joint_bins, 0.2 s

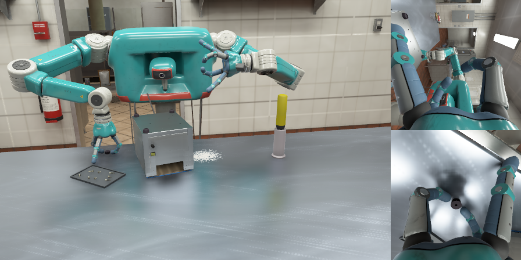R joints 58 61 -79 126 66 -76 9, 334 -234 762, -1 0 -100, 35 94 0, 28, tips 0 -21 112, 93 0 112, 0 21 111, -96 0 109. L joints 43 54 -28 107 -39 47 -18, 446 110 1090, 1 -100 0, 71 0 71, 28, tips 0 21 111, 96 0 109, 0 -20 111, -95 0 110. Torso joints 398. Base. Camera 1452 -34 1229, -94 11 -33, 13 99 -2

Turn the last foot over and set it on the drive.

127 129 128 129 127 128 128 39 128 132 128 128 128 128 128 124 128 128 128 128 128 128 128 128 128 128 128 57 128 128 128 128 128 128 128 128 128 128 128 128 128 128 128 128
